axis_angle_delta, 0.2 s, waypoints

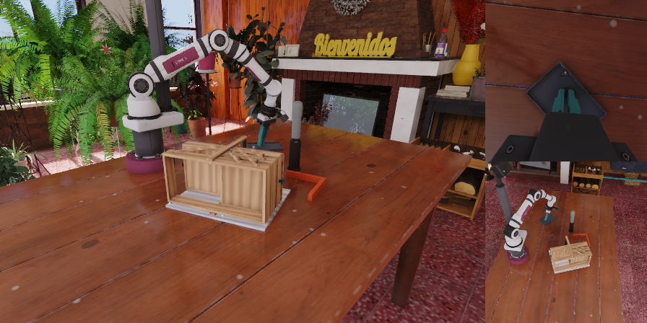R 140 446 17, -26 0 -97, 0 100 0, 6. Camera 954 -446 395, -67 65 -36, 69 72 -1

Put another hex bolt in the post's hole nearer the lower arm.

position: 0.0 0.0 -0.2; rotation: -0.23 -0.97 -0.03 0.1; gripper: 0.0
